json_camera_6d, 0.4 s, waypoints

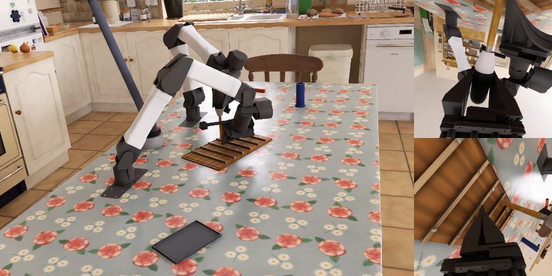R 59 17 1522, -13 53 84, -30 -83 47, 0. L 43 -119 1530, -37 54 -76, 92 9 -38, 36. Camera 1389, -7 -92 -38
{"right": {"position": [0.059, 0.017, 1.522], "rotation": [-0.943, 0.192, -0.271, -0.303, -0.828, 0.471], "gripper": 0.000}, "left": {"position": [0.043, -0.119, 1.530], "rotation": [0.139, 0.838, 0.528, 0.920, 0.088, -0.382], "gripper": 0.036}}

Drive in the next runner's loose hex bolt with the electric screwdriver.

{"right": {"position": [0.059, 0.016, 1.522], "rotation": [-0.944, 0.183, -0.275, -0.298, -0.829, 0.472], "gripper": 0.000}, "left": {"position": [0.043, -0.119, 1.530], "rotation": [0.147, 0.841, 0.521, 0.917, 0.082, -0.390], "gripper": 0.026}}
